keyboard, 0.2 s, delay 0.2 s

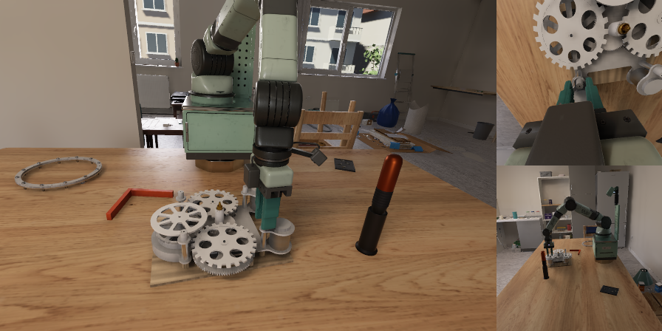R 52 293 420, 1 100 0, -29 0 96, 26. Camera 1158, 2 40 92, 100 -6 0

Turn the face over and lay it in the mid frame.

> a34 r13 w13 e1 z8
